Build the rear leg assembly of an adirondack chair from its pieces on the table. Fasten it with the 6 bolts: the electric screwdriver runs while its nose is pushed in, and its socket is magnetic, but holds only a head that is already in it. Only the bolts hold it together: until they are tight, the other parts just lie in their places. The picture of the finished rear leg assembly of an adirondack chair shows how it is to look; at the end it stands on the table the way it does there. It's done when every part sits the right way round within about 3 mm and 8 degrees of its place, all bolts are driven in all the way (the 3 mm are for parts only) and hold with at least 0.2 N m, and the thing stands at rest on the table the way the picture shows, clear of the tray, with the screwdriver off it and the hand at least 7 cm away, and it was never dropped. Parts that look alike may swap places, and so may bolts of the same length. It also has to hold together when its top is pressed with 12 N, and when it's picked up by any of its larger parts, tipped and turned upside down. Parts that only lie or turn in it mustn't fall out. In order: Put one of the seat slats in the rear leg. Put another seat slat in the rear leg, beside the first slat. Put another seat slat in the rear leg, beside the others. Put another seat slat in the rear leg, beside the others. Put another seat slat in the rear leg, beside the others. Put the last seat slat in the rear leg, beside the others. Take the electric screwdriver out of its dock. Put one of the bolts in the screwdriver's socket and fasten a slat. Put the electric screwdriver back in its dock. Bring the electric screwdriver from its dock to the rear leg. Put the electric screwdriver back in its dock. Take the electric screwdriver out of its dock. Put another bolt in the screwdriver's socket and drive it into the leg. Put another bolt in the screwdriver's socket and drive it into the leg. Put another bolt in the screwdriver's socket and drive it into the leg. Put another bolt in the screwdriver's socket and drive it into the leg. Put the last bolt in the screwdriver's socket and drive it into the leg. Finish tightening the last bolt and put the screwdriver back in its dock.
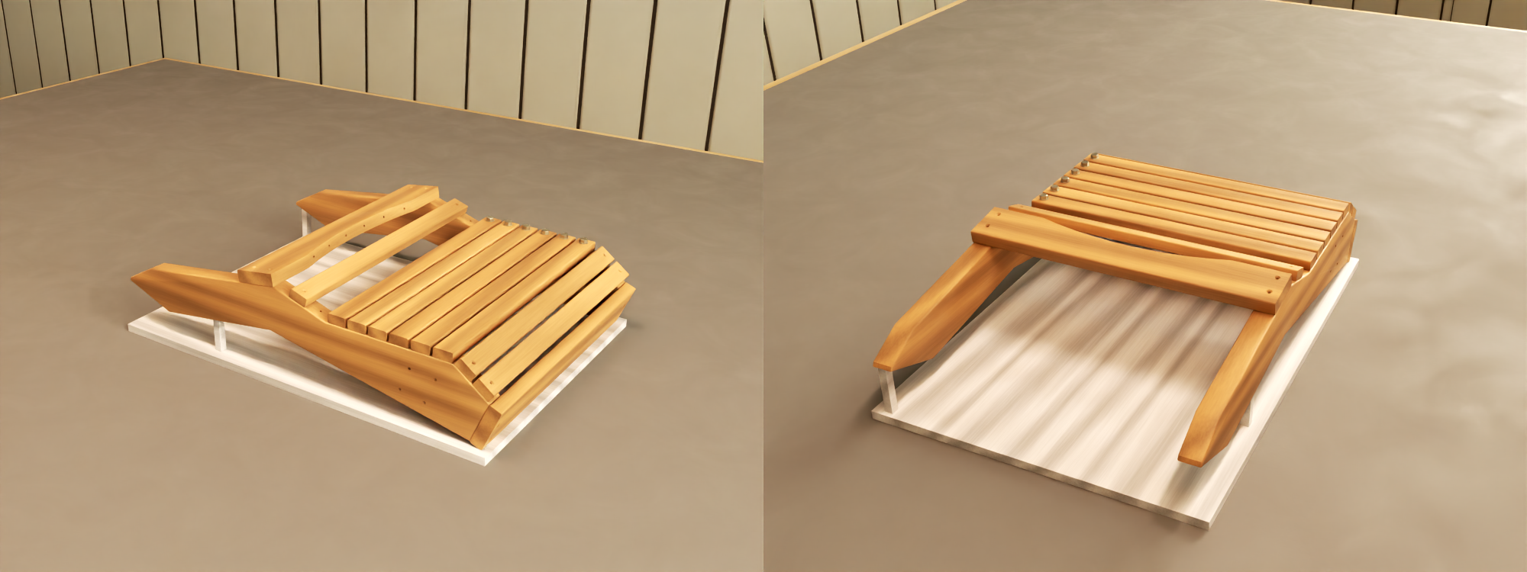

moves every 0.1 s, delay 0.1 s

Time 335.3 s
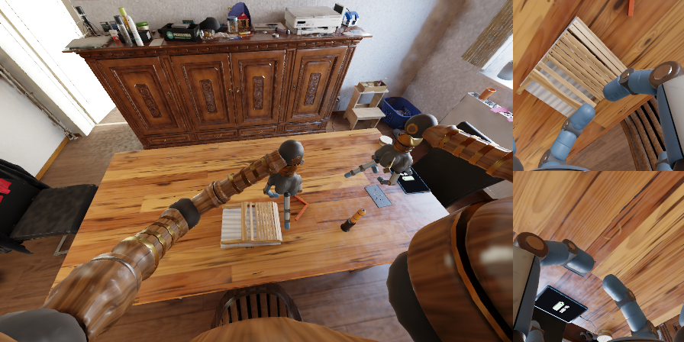C552 R639669376500600500494500600022t500479663i646500658m500521663r356500660e666579278 L529678355499600500600501507022t500521663i646500658m500480662r354500658e438645316

B493465500
B492462500
B492458500
B492455500
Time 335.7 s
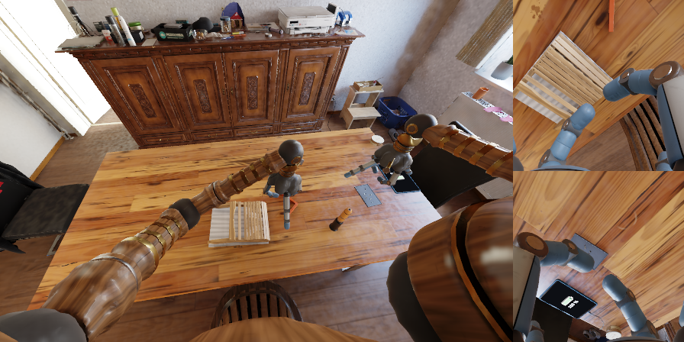C552 R639669376500600500494500600022t500479663i646500658m500521663r356500660e665579278 L528678355499600500600501507022t500521663i646500658m500480662r354500658e437645316

B491452500
B490450500
B489449500
B489448499
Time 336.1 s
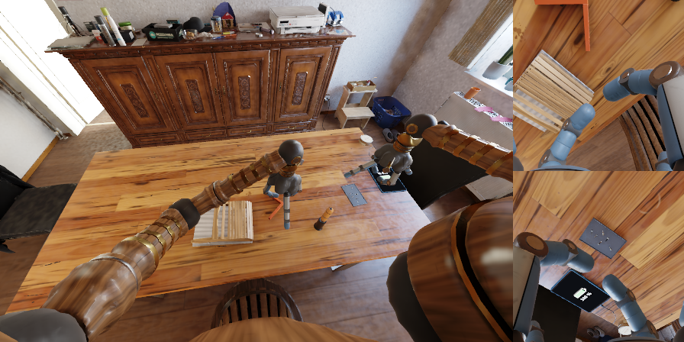C552 R638669376500600500494500600022t500479663i646500658m500521663r356500660e664579278 L528679355499600500600501507022t500521663i646500658m500480662r354500658e436645316

B490447499
B490447500
B490448500
B490449500
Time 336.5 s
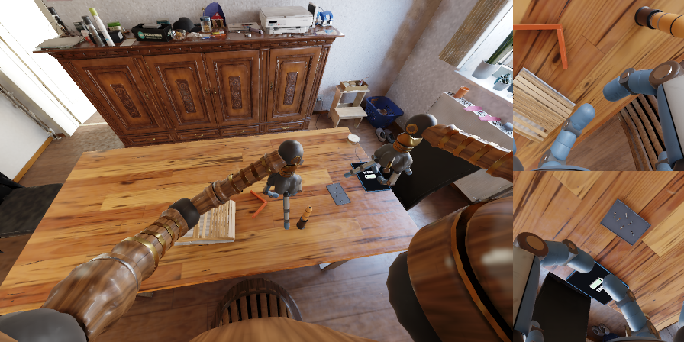C552 R638669376500600500494500600022t500479663i646500658m500521663r356500660e664579278 L528679355499600500600501507022t500521663i646500658m500480662r354500658e435645316

B490450500
B491452500
B491455500
B492458500
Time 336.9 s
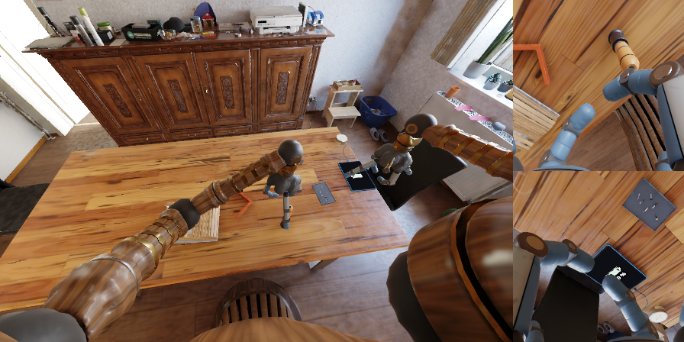C552 R638669376500600500494500600022t500479663i646500658m500521663r356500660e664579278 L528678355499600500600501507022t500521663i646500658m500480662r354500658e435645316

B492461500
B493465500
B494469500
B495473500
